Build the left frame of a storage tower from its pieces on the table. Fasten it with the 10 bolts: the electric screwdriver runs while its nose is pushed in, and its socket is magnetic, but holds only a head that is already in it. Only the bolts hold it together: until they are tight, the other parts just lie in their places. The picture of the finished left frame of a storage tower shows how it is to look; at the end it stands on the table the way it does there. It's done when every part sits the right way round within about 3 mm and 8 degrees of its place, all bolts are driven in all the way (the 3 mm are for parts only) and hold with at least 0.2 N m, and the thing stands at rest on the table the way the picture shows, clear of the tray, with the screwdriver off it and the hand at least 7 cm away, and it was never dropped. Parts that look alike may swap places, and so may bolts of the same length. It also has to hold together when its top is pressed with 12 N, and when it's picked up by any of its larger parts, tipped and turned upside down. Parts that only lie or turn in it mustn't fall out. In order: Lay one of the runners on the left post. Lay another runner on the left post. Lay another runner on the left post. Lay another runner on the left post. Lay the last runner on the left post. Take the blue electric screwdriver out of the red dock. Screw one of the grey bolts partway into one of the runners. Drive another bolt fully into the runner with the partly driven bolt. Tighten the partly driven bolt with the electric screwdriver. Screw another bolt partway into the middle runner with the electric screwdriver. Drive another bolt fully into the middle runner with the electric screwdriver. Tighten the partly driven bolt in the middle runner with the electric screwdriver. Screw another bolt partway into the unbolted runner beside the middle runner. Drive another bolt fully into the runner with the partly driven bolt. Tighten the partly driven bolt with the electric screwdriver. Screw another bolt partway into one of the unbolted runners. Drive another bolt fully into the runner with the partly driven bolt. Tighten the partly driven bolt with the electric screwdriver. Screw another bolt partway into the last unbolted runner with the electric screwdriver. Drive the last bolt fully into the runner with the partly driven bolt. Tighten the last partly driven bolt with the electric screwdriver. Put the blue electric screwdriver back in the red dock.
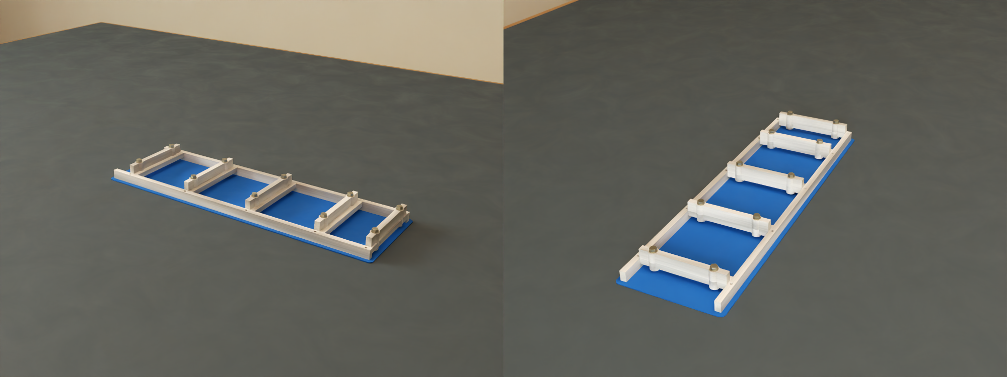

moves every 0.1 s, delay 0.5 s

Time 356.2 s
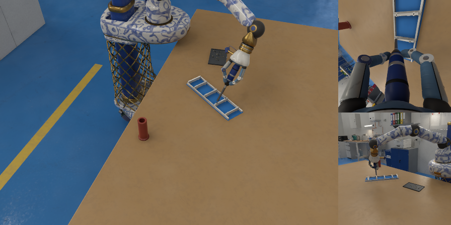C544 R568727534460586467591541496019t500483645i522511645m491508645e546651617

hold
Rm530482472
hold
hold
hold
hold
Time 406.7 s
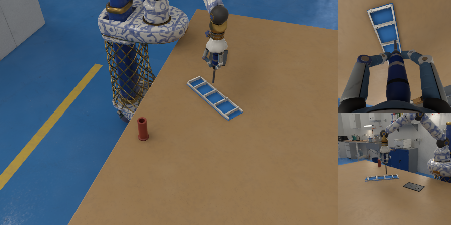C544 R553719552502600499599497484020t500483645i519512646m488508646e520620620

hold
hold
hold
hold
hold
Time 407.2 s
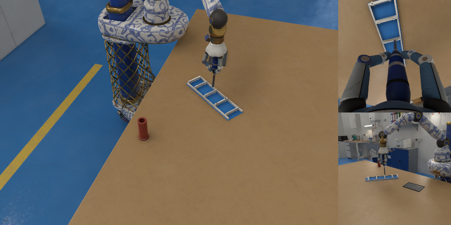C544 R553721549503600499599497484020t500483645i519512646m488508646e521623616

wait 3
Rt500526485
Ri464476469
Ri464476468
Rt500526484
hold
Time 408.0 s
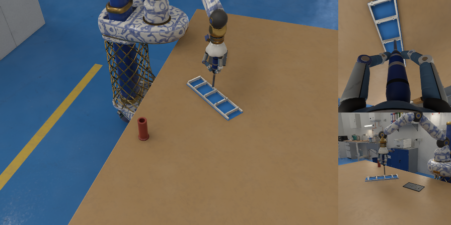C544 R553721549503600498599497484020t500483645i519512646m488508646e521623616

Ri464477469
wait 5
B501501500
B504502500
B506504500
B506504500
B504503500
R499499500
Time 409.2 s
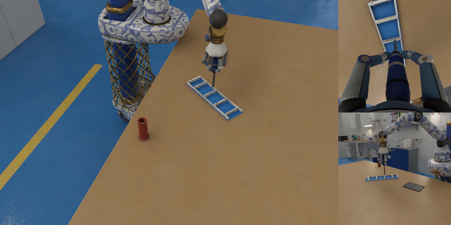C544 R553721549503600498599497484020t500483645i519512645m488508646e521623616

hold
hold
hold
hold
hold
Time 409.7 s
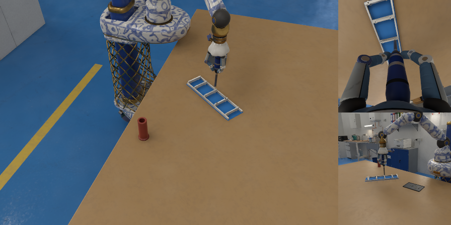C544 R556721550503600498599497484020t500483645i519512645m488508646e523623617

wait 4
Rm531481473
hold
hold
Ri464476469m532482474
hold
hold
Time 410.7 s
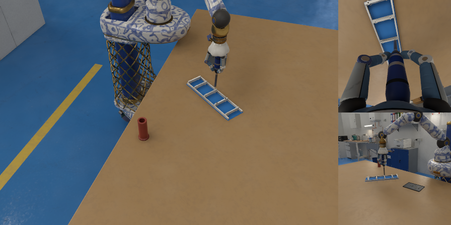C544 R556721550503600498599497484020t500483645i519512645m488508646e523623617

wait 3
R500501500
R500504500
R500505500e500507500
R500504500
hold
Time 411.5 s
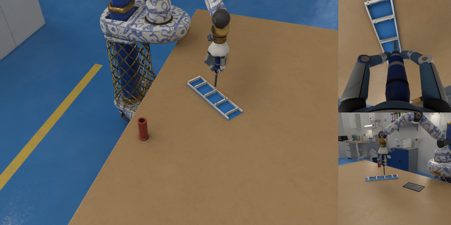C544 R556721550503600498599497484020t500482645i519512645m488508646e523623617

hold
hold
hold
hold
hold
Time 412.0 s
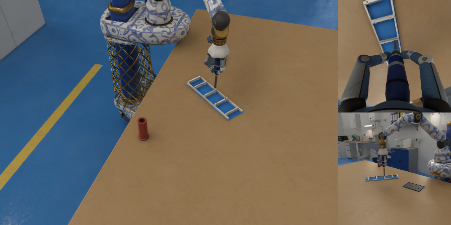C544 R556723550503600499599497484020t500482645i519512645m488508646e523625617

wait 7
R500500500
R500502500
R500503500
R500503500
R500502500
R500501500
hold
R501500499
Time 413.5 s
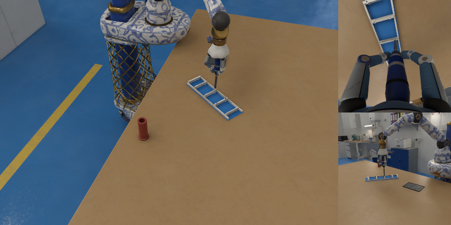C544 R556724550503600498599497484020t500482645i519512645m488508646e524625617

hold
R501500501
hold
R499499502i465476469
hold
R498500500
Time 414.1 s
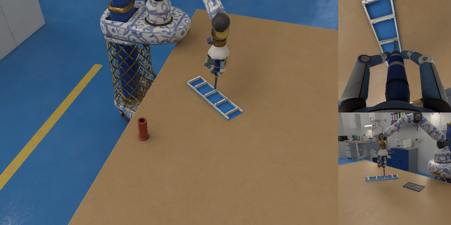C544 R556725550503600499599497484020t500482645i519512645m488508646e524626616

hold
R499500499
R500500498
hold
R501500499
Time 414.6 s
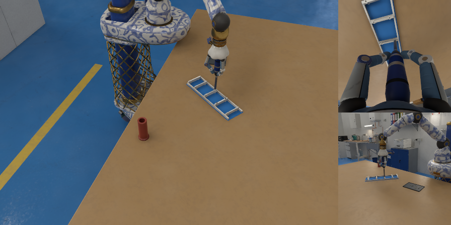C544 R556725550503600498599497484020t500482645i519512645m488508646e524626617

R502500500
hold
R500500501
R499500501m531482474
hold
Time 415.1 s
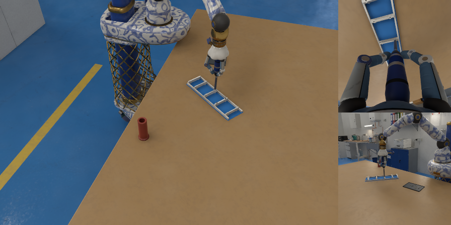C544 R556725549503600499599497484020t500482645i519512645m488508646e524626616

hold
hold
hold
Re492500496
hold
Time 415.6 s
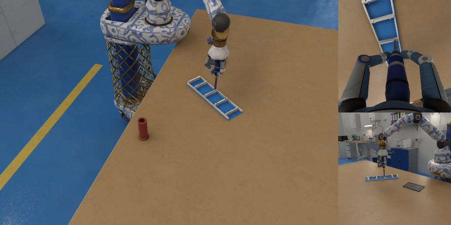C544 R556725549503600499599497484020t500482645i519512645m488508646e524626616

hold
Rm531481474
hold
hold
hold
hold
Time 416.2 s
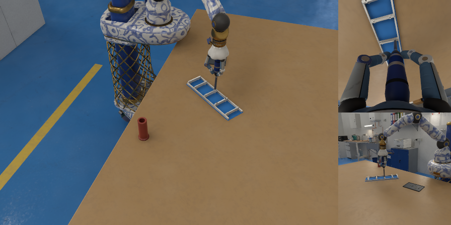C544 R556725549503600498599497484020t500482645i519512645m488508646e522626615

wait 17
Ri465477470
R500501500
R500504500
R500506500e500507500
R500506500
hold
hold
hold
hold
hold
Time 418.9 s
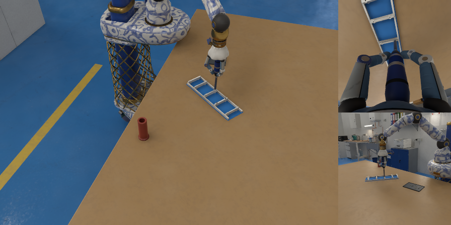C544 R556726549503600498599497484020t500482645i519512645m488508646e522627615

hold
hold
hold
hold
hold
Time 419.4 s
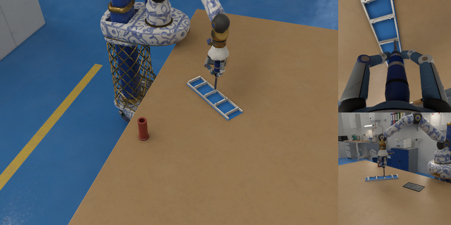C544 R556726549503600498599497484020t500482645i519512645m488508646e522627615

hold
hold
hold
hold
hold
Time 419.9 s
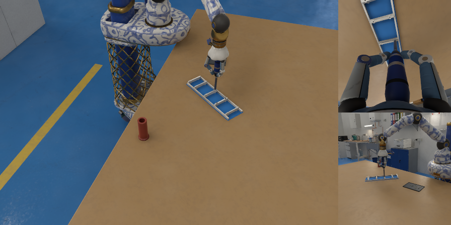C544 R556726549503600498599497484020t500482645i519512645m488508646e522627615

hold
hold
hold
hold
hold
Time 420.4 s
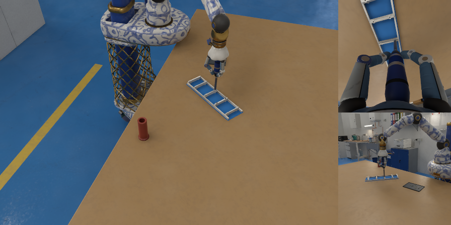C544 R556726549503600498599497484020t500482645i519512645m488508646e522627615

hold
hold
hold
hold
hold
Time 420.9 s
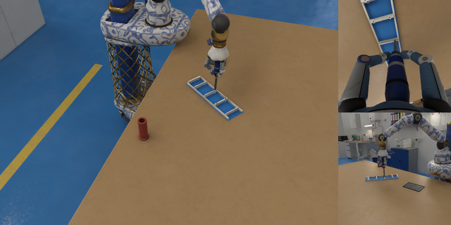C544 R556726549503600498599497484020t500482645i519512645m488508646e522628615

hold
hold
hold
hold
hold
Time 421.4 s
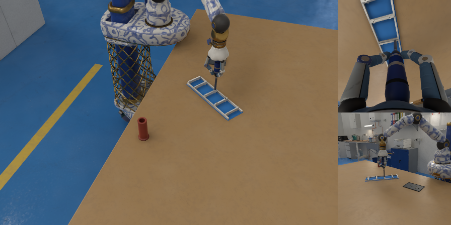C544 R556727549503600498599497484020t500482645i519512645m488508646e522628615

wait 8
Ri465477471
R500501500
R500501502499500500500
R501501506495500501500
R502501511490500502500t500527483
R502502517485500503500
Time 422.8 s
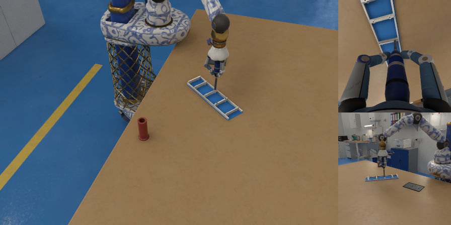C544 R556727549503600498599497484020t500482645i519512645m488508646e522628615

R502503520481500503500
R503503522480500504500
R503504522480500504500i465476471
R503505521480501504500
R503504520482501503500
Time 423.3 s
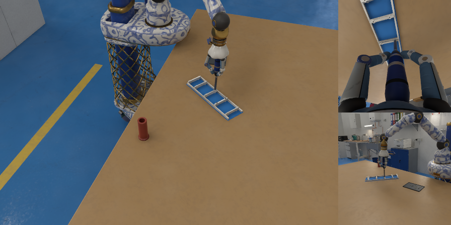C544 R556726552502600491599497484020t500482645i519512645m488508646e523624620

R502502512489500502500
hold
hold
hold
hold
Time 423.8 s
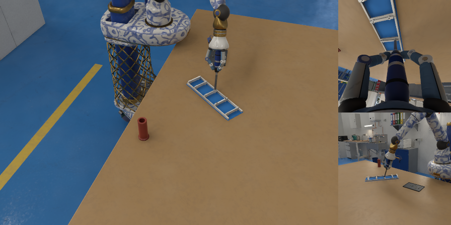C544 R558728561496591458599498485020t500482645i519512645m488508646e532617641

hold
hold
hold
hold
hold
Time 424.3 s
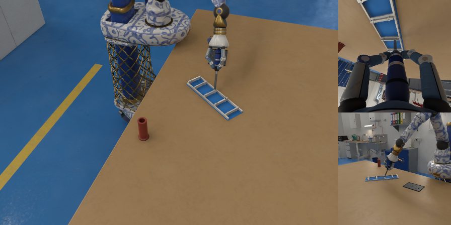C544 R558728564494586450599498485020t500482645i519512645m488507646e538618648

hold
hold
hold
R500498501
R500494501
R500491500e501493501
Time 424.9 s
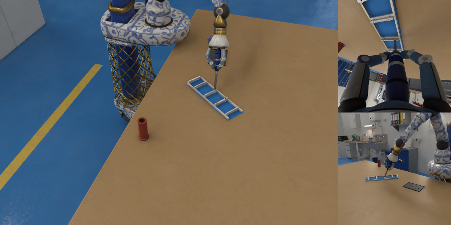C544 R558728564494586450599499485020t500482645i519512645m488507646e538618648

R500493500
R500497500
hold
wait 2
Ri466476471
hold
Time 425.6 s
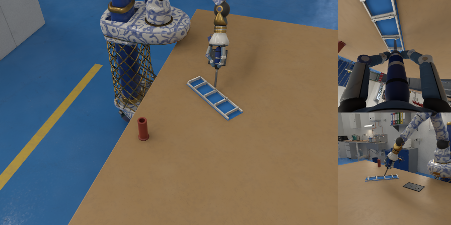C544 R558726564494586450599499485020t500482645i519512645m488507646e538616649

Rm531482473
hold
hold
Rm531482474
hold
hold
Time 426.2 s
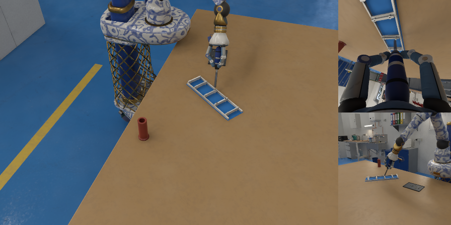C544 R558726564494586450599499485020t500482645i519512645m488507646e538616649

hold
Ri465477471
hold
R500497500e500497499
R500490500e500490499
R500483500e501483499
R499480501e501480500
R499483501e500483500
R500490500
hold
R500499500
hold
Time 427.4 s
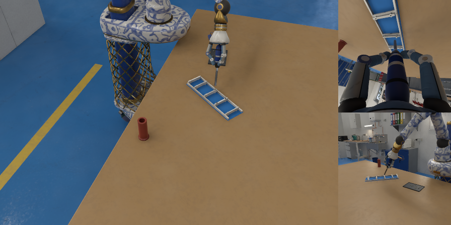C544 R558722564494586450599499485020t500482645i519512645m488508646e538612649

Rt500528483
hold
hold
hold
hold
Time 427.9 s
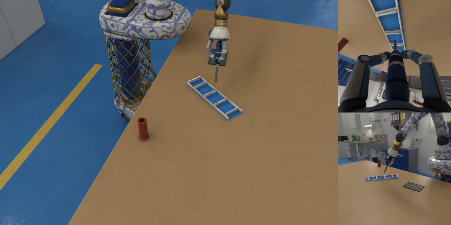C544 R558718564494586450599499485020t500482645i519512645m488508646e538608649

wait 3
R500499501
R501500505
R503500512
R506500522501498501500
R508501530503496502500
R511501537506492504500
R513500540508489505500
R512499541511485506500
R512499540512483506500
R512498539513482506500
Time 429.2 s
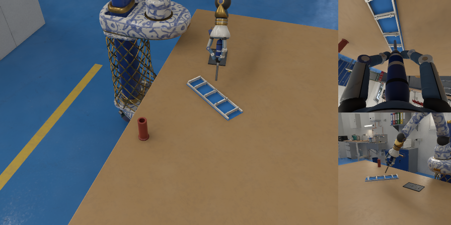C544 R560718569494586450599499486020t500482645i519512645m488508646e539607652

R512498539513481505500
R513499540513481504500
R513500540513481503500
R513500540513481502500
R513500539513481501500
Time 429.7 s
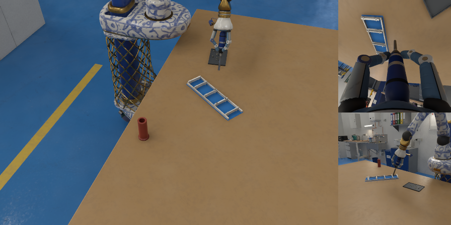C544 R566719587496592461600507505020t500482645i519512645m488508646e533602655

R512502537512482500500
R512504535511483500500
R510509529509486500500
R508513524506490499500
R505515516504495499500
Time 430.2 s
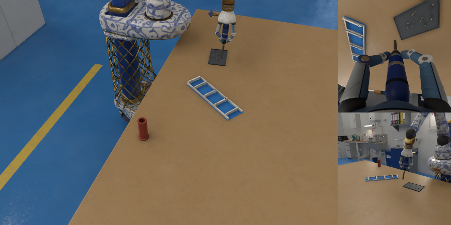C544 R573719607499598480592509539020t500482645i519512645m488508646e527600653

R503514510i465477472
R501511505
R501507503
R500503501
hold
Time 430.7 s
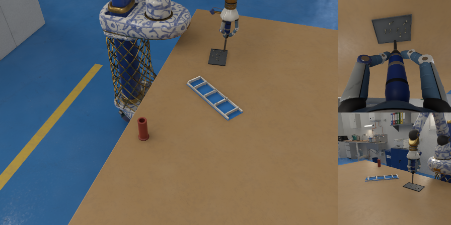C544 R580723626502600498576500565020t500482645i519512645m488508646e528601650

hold
Rm531481474
hold
hold
hold
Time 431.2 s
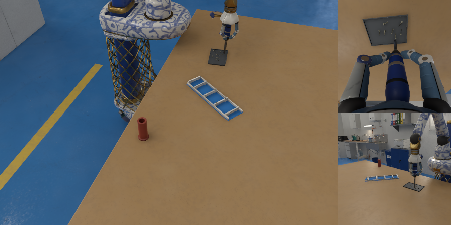C544 R581728629503600500575498566020t500482645i519512645m488508646e531603649

hold
hold
hold
hold
Ri466477472
Rt500528482
hold
hold
hold
hold
hold
hold
hold
Rm531482474
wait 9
R499499502
R498497505500502500500
R497496508500504500500
R496497511500506500500
R497499511500506500500
R498500509500505500500
R499501506
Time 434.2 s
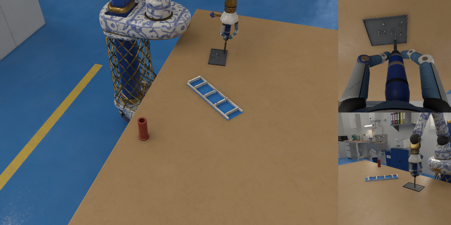C544 R580728630503600500575498566020t500482645i519512645m488508646e531603649

hold
hold
hold
hold
hold
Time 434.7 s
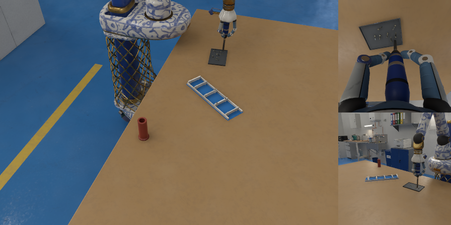C544 R579728635503600500581498559020t500482645i519512645m488508646e530602652

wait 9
Rt501528482
Rt501528482
Rt501528482
Rt501528482
Rt501528482
Rt501528482
Rt501528482
Rt501528482
Rt501528482
Rt501528482
Rt501528482
Rt501528482
Rt501528482
Rt501528482
Rt501528482m531481474
Rt501528482
R499499500t501528482
R497499501t501528482
R495500502t501528482
R494501503t501528482
R495501503t501528482
R497501502t501528482
R498501501t501528482
R499501500t501528482
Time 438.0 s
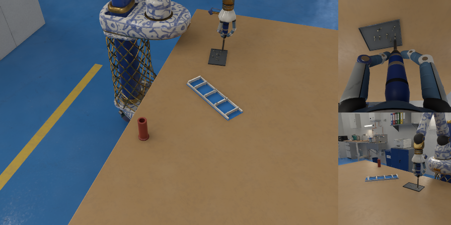C544 R578728635503600500581498559020t500482645i519512645m488507646e530601653

Rt501528482
Rt501528482
Rt501528482
Rt501528482
Rt501528482
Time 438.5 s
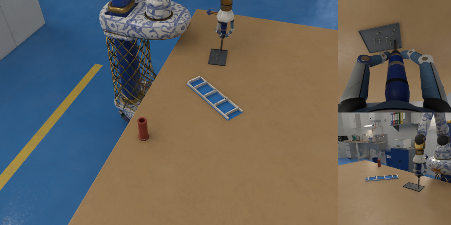C544 R577729636503600500581498559020t500482645i519512645m488507646e530601653

R500500500t501528482
Rt501528482
R500500500t501528482
R500500500t501528482
Rt501528482i466477473
R500500500t501528482
R500501500t501528482
Rt501528482
R500499500t501528482
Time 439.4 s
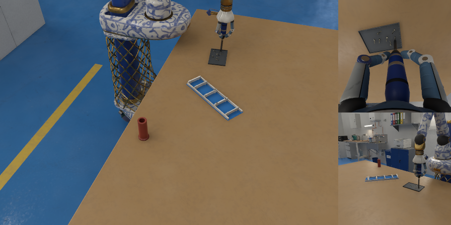C544 R577730636503600500581498559020t500482645i519512645m488507646e530601653

Rt501528482
Rt501528482
Rt501528482
Rt501529482m531482474
Rt501529482
Rt501528482
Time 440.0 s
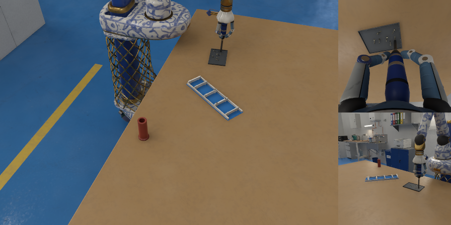C544 R577730636503600500581498559020t500482645i519512645m488508646e531602653

R499499500500501500500t501528482
R500500500500505500500t501528482
R500500499500509500500t501528482
R501500499500513500500t501528482
R501501500500517500500t501528482
R500500500500519500500t501528482
R500500500500519500500t501528482
R501500500500519500500t501528482
R501500500500519500500t501528482
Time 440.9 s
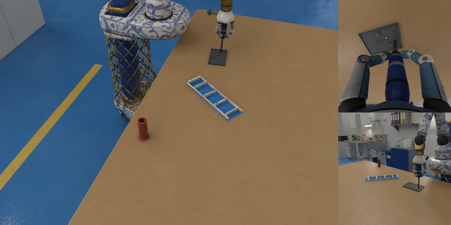C544 R577730636502600499586498552020t500482645i519512645m488508646e531602653

R501500500500518500500t501528482
R500500500500518500500t501528482
R500500500500519500500t501528482
R500500500500519500500t501528482
R501501500500519500500t501528482
